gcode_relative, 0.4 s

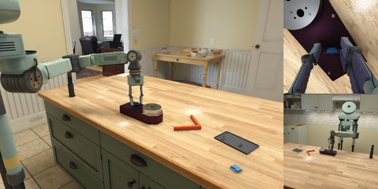R 722 -140 841, -8 -12 -99, -81 58 0, 40. Base. Camera 4 -860 1222, 69 65 -32, 68 -73 -1

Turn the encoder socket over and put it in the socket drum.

G91 G1 X-1.7 Y-2.3 Z-0.3 A9.6 B-6.5 C-0.5 S39.6
